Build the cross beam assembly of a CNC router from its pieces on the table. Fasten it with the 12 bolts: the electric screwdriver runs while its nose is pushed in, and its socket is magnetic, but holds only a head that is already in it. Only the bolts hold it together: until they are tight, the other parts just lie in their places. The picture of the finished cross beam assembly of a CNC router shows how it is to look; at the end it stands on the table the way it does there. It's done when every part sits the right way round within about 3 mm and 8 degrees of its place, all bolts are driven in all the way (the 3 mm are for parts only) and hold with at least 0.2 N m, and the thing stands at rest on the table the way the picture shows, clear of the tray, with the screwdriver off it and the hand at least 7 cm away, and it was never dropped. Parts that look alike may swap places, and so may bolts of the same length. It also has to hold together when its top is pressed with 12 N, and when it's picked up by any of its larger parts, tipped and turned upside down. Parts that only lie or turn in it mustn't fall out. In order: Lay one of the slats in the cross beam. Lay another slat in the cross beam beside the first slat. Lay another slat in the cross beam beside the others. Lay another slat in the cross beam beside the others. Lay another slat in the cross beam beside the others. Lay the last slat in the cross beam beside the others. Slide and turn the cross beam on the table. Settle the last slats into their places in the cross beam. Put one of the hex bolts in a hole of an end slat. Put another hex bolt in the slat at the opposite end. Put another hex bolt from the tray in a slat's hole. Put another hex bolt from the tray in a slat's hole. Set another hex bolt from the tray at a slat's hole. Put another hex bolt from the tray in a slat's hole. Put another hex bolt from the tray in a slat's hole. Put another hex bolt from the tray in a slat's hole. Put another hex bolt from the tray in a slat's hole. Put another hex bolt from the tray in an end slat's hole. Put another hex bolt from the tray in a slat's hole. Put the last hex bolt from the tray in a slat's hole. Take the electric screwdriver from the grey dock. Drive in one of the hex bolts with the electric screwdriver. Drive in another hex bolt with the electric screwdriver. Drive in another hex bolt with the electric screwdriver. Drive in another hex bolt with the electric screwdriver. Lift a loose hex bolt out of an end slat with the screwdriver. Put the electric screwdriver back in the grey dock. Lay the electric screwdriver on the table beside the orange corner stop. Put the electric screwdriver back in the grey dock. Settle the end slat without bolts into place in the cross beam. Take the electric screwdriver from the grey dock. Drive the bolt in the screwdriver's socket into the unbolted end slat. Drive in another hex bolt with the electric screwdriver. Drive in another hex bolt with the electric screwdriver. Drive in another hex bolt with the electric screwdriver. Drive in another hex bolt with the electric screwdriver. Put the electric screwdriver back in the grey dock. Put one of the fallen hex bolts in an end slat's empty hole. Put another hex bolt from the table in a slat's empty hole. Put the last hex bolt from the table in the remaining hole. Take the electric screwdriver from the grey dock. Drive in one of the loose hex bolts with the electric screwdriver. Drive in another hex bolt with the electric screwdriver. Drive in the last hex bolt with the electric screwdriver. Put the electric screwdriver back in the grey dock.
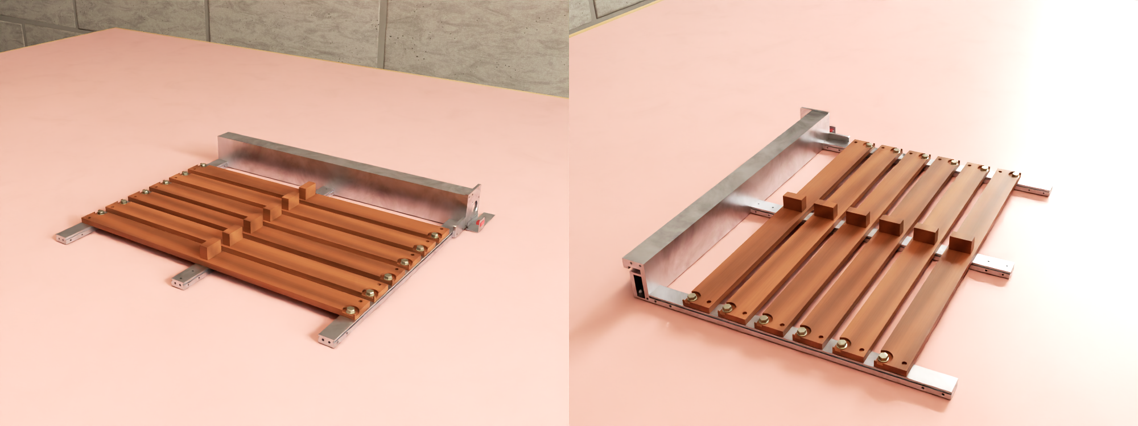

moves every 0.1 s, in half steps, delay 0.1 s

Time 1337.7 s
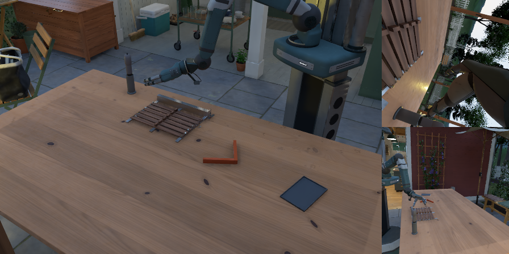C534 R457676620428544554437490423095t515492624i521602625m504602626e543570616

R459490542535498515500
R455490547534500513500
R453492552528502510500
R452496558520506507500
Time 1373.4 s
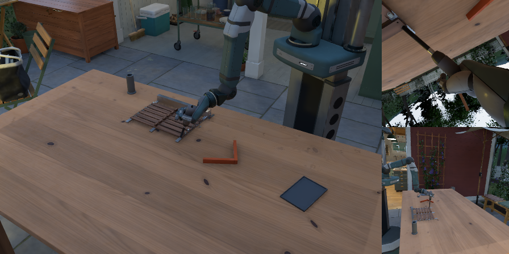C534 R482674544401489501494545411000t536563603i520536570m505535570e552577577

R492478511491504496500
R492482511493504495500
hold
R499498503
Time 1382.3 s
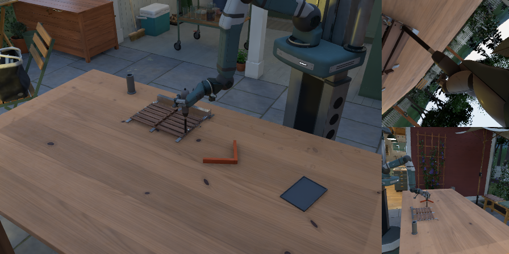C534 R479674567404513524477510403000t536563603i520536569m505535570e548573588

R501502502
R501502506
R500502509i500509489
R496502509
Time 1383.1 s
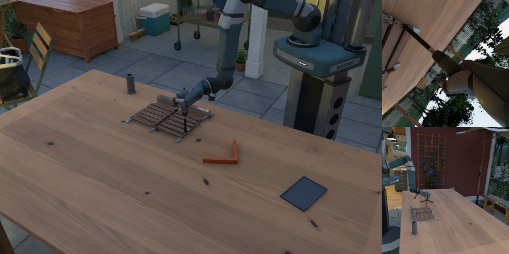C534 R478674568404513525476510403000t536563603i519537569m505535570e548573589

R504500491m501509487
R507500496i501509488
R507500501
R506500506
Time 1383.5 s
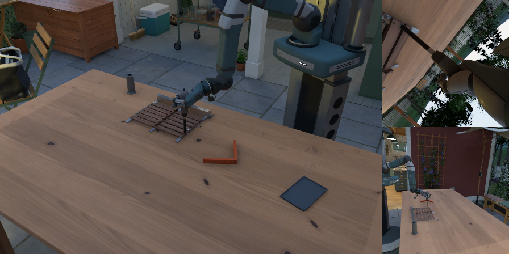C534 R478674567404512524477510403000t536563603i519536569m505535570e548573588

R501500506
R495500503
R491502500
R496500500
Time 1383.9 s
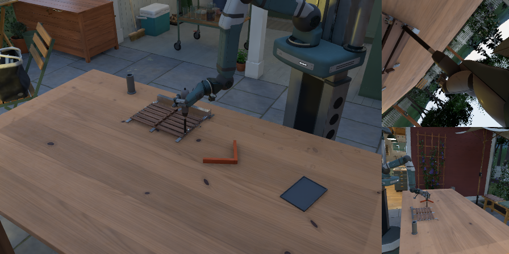C534 R478674568404512524477510403000t536563603i520537569m506535570e548573588

R503500501
R503502501
hold
R498502501
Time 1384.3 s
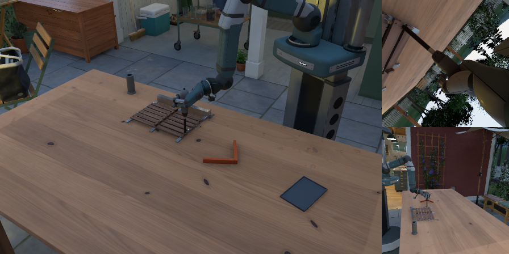C534 R478674568404513524477510403000t536563603i520537569m506535570e548573588

hold
hold
hold
hold
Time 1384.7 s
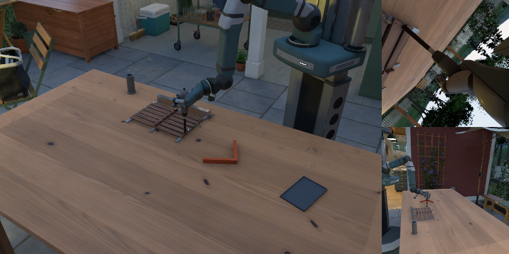C534 R478674567404513524477510403000t536563603i520536569m506535570e548573588

Rm500509488
hold
hold
hold
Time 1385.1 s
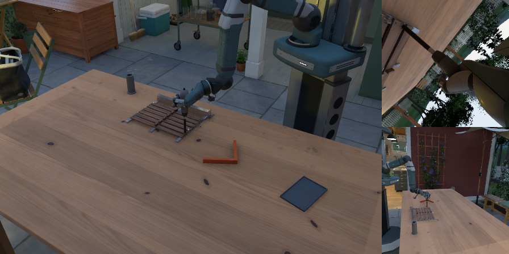C534 R478674567404513524477510403000t536563603i520537569m505535570e548573588

R498502505501500502500
R498502508
hold
hold
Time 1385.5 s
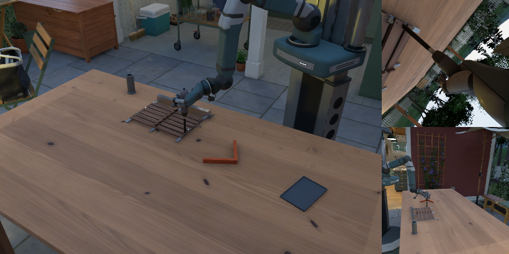C534 R478674568404512525476510403000t536563603i520537569m505535570e548573589

R503502494
R503502489
R497502495
R495502503
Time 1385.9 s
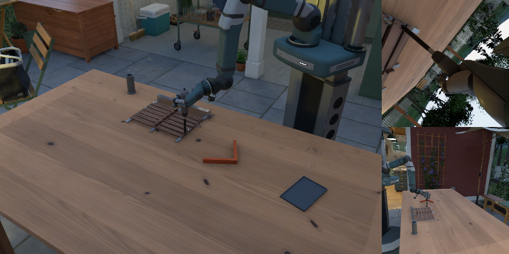C534 R478674567404512524477510403000t536563603i520537569m505535570e548573588

R503502505
R508500502
R501502497
R494502497
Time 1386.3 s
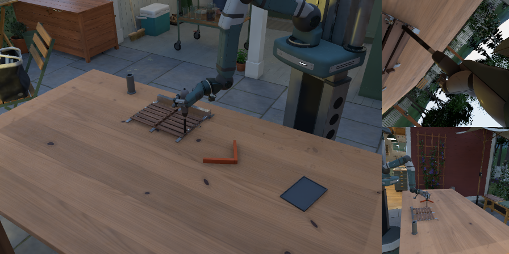C534 R478674568404512524477510403000t536563603i520537569m505535570e548573588

R497502504
R502502508
R502502504m501509488
R499502498
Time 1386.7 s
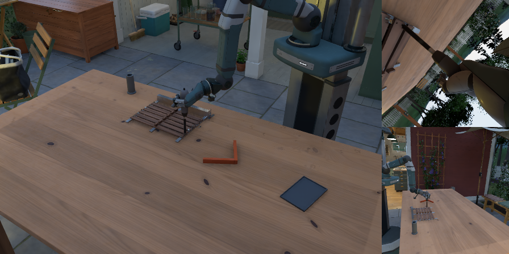C534 R478674568404512525477510403000t536563603i520537569m505535570e548573588

hold
Ri501509488
hold
hold
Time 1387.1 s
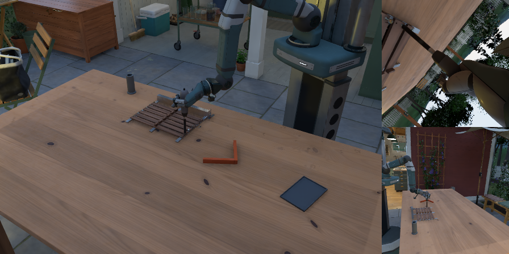C534 R478674568404512524477510403000t536563603i520537569m506535570e548573588

hold
hold
hold
hold
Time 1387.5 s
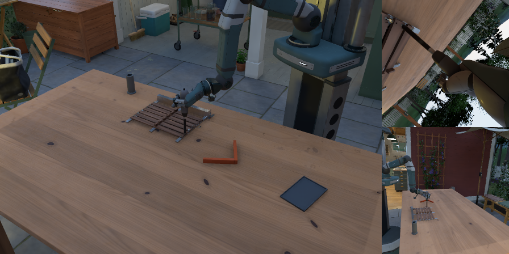C534 R478674568404512524477510403000t536563603i520537569m506535570e548573588

hold
hold
hold
hold
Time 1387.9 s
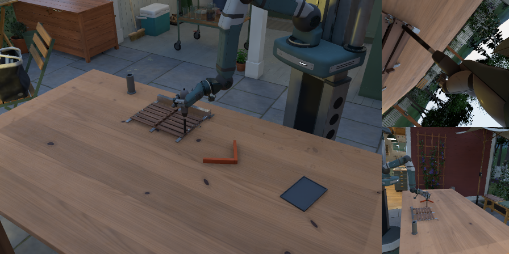C534 R478674568404512524477510403000t536563603i520537569m506535570e548573588

hold
hold
hold
hold
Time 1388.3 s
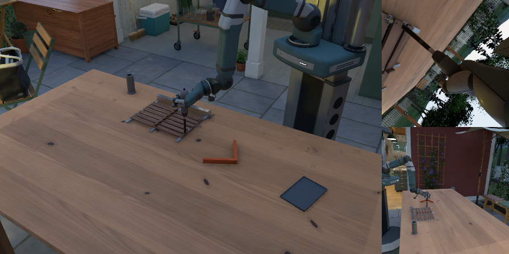C534 R478674568404512524477510403000t536563603i520537569m506535570e548573588

hold
hold
hold
hold
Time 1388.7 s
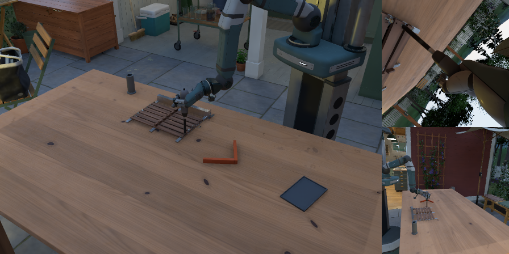C534 R478674568404512524477510403000t536563603i520537569m506535570e548573588

hold
hold
hold
hold
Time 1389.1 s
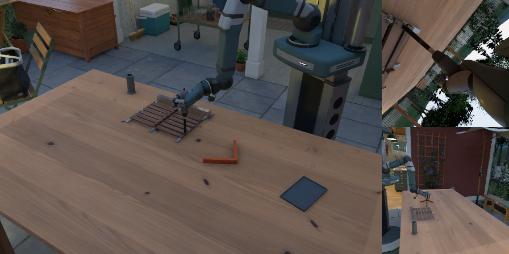C534 R478674568404512524477510403000t536563603i520537569m506535570e548573588

hold
hold
hold
Rm500509488
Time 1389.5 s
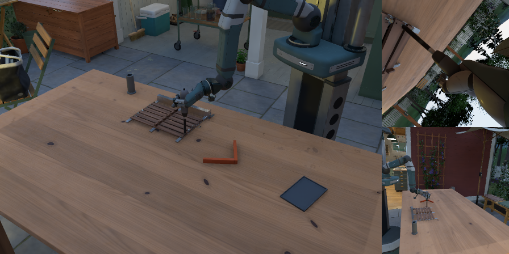C534 R478674568404512524477510403000t536563603i520537569m506535570e548573588

hold
hold
hold
hold
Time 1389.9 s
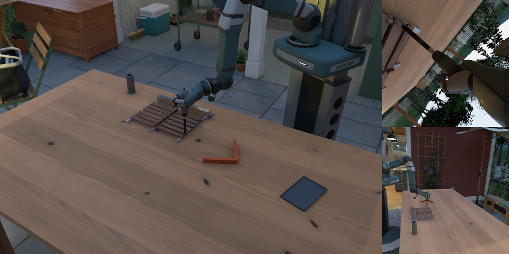C534 R478674568404512524477510403000t536563603i520537569m505535570e548573588

hold
hold
hold
hold
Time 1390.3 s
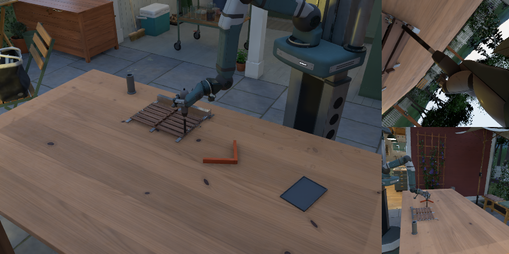C534 R478674568404512524477510403000t536563603i520537569m505535570e548573588

hold
hold
hold
hold
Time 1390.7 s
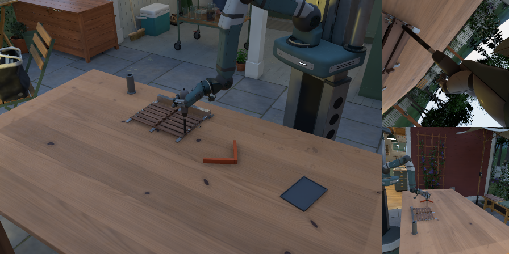C534 R478674568404512524477510403000t536563603i520537569m505535570e548573588

hold
hold
hold
hold
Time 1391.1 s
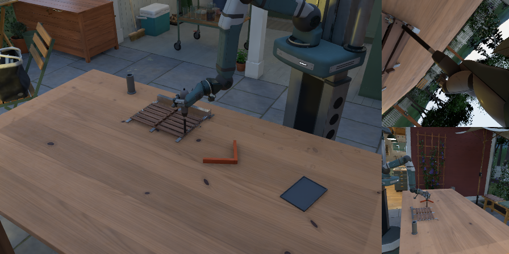C534 R478674568404512524477510403000t536563603i520537569m505535570e548573588

Rm501509487
hold
hold
hold
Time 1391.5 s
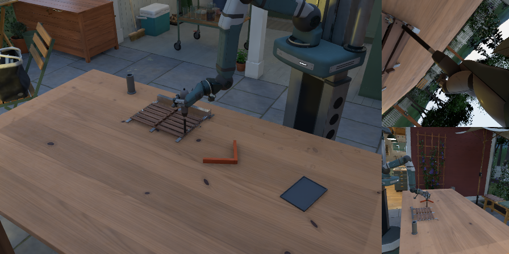C534 R478674568404512524477510403000t536563603i520537569m506535570e548573588

hold
hold
hold
hold
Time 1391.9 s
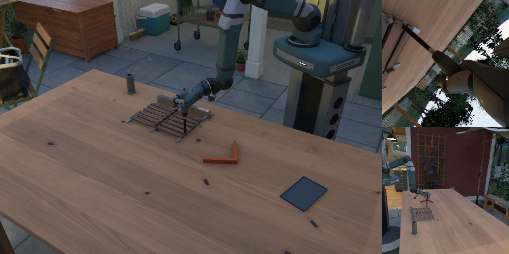C534 R478674568404512524477510403000t536563603i520537569m506535570e548573588

hold
Rm500509488
hold
hold
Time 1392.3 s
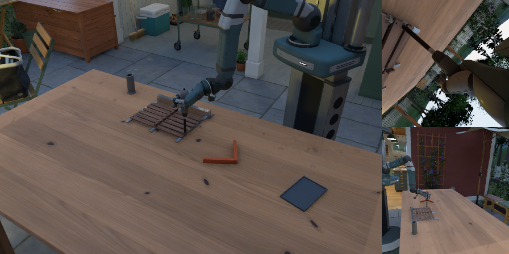C534 R478674568404512524477510403000t536563603i520537569m505535570e548573588

hold
hold
hold
hold
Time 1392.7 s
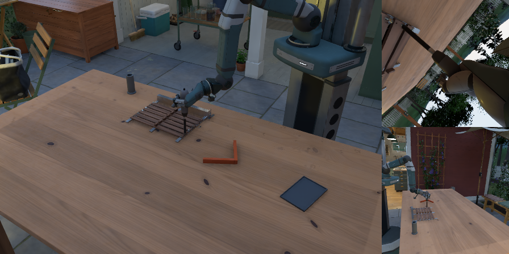C534 R478674568404512524477510403000t536563603i520537569m505535570e548573588

hold
hold
hold
hold
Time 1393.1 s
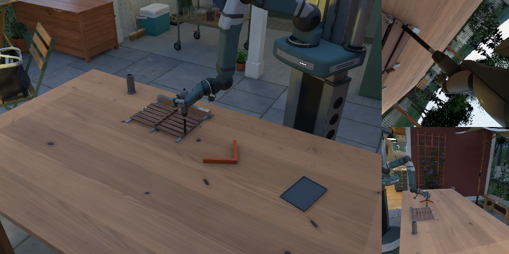C534 R478674568404512524477510403000t536563603i520537569m505535570e548573588

hold
hold
hold
hold
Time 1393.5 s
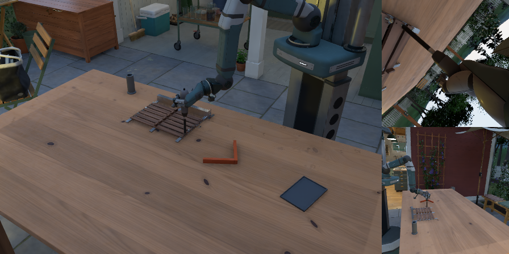C534 R478674568404512524477510403000t536563603i520537569m505535570e548573588

Rm501509488
hold
hold
hold
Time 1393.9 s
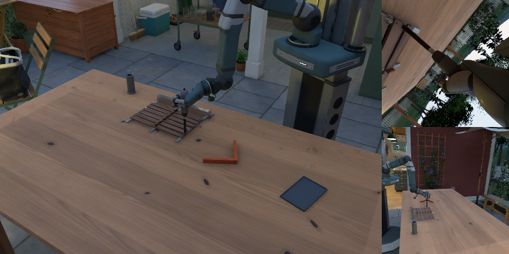C534 R478674568404512524477510403000t536563603i520537569m506535570e548573588

hold
hold
hold
hold
hold
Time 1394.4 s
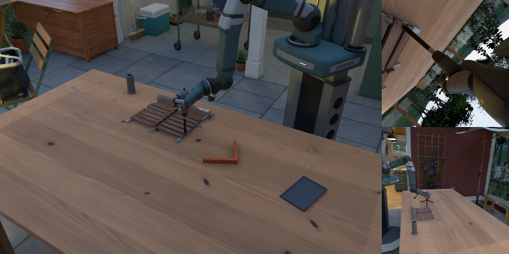C534 R478674568404512524477510403000t536563603i520537569m506535570e548573588

hold
Rm500509488
hold
hold
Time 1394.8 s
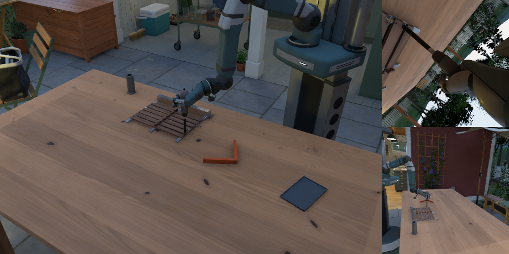C534 R478674568404512524477510403000t536563603i520537569m506535570e548573588

hold
hold
hold
hold
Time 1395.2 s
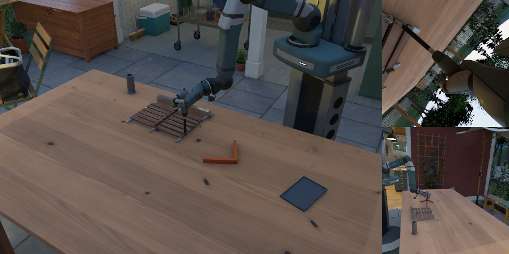C534 R478674568404512524477510403000t536563603i520537569m505535570e548573588

hold
hold
hold
hold
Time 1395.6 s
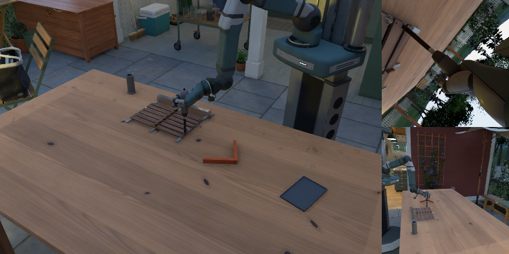C534 R478674568404512524477510403000t536563603i520537569m505535570e548573588

hold
hold
hold
hold
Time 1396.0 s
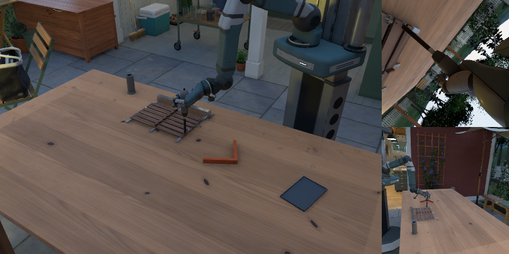C534 R478674568404512524477510403000t536563603i520537569m505535570e548573588

hold
Rm501509488
hold
hold
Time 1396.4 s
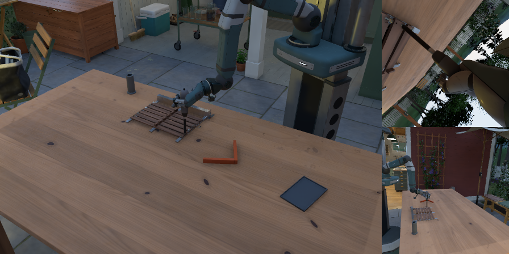C534 R478674568404512524477510403000t536563603i520537569m505535570e548573588

hold
hold
hold
hold
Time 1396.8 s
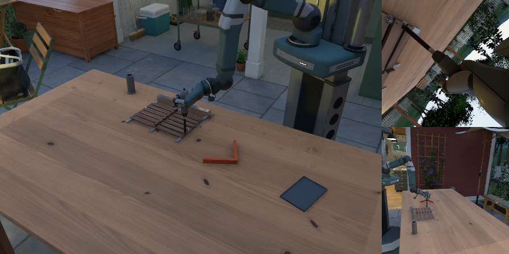C534 R478674568404512524477510403000t536563603i520537569m506535570e548573588

hold
hold
hold
hold
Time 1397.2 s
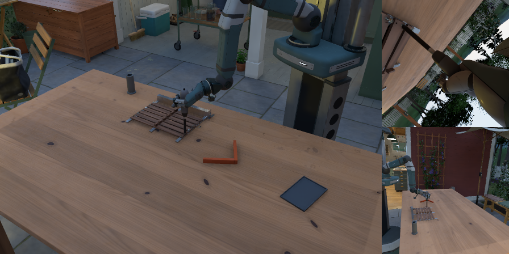C534 R478674568404512524477510403000t536563603i520537569m506535570e548573588

hold
hold
hold
hold
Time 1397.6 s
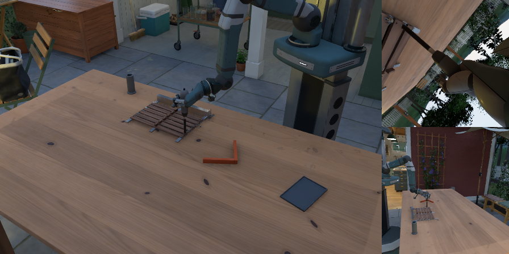C534 R478674568404512524477510403000t536563603i520537569m506535570e548573588

Rm500509488
hold
hold
hold
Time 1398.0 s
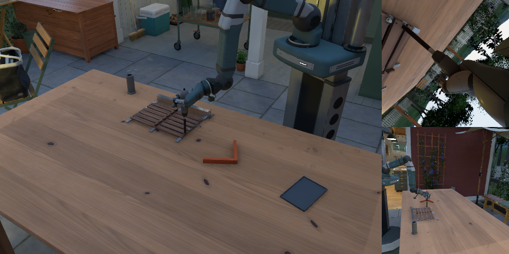C534 R478674568404512524477510403000t536563603i520537569m505535570e548573588

hold
hold
hold
hold
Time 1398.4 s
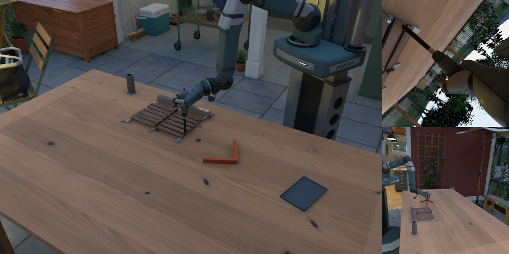C534 R478674568404512524477510403000t536563603i520537569m505535570e548573588

hold
hold
R500502500
R500504500
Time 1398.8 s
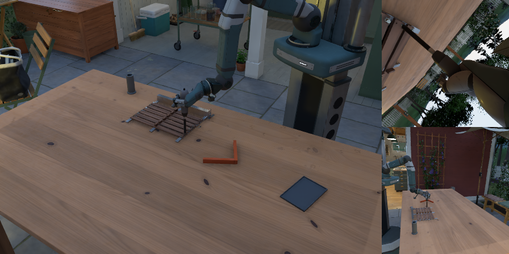C534 R478674568404512524477510403000t536563603i520537569m505535570e548573588

R500506500
hold
hold
R500506500m501509489
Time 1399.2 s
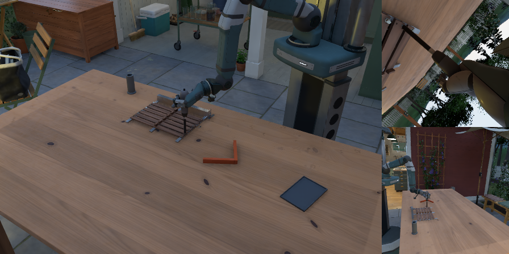C534 R478674568404512524477510403000t536563603i520537569m505535570e548574588

hold
hold
R501506502
hold
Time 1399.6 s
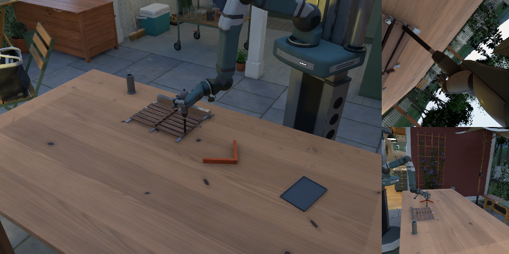C534 R478675567404512524477510403000t536563603i520537569m506535570e548574588

hold
R498506501m500509488
hold
R501506502
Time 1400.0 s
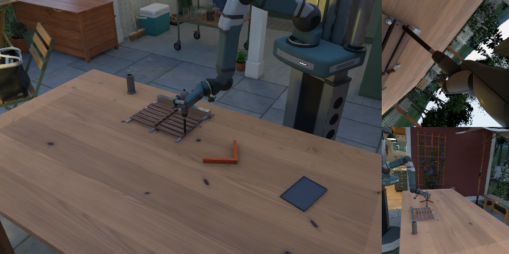C534 R478675567404512524477510403000t536563603i520537569m505535570e548574588

hold
Rm501509488
hold
R501506502
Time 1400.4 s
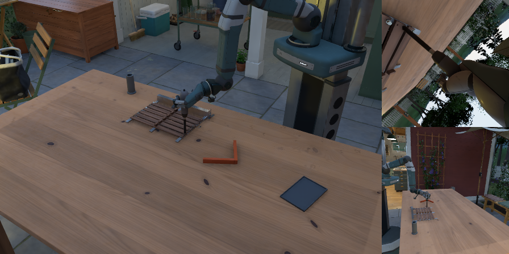C534 R478675567404513524477510403000t536563603i520537569m505535570e548574588

Ri501508488
hold
R498506501
hold
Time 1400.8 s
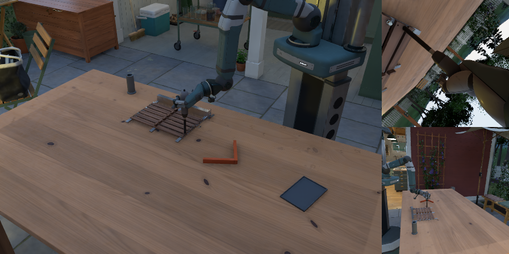C534 R478675567404513524477510403000t536563603i520537569m505535570e547574588

hold
R501506502
Rm501509487
hold
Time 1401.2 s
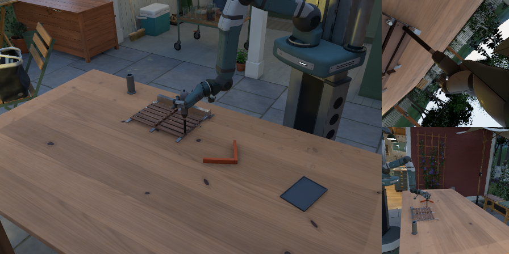C534 R478675567404513524477510403000t536563603i520537569m505535570e547574588

hold
hold
hold
hold
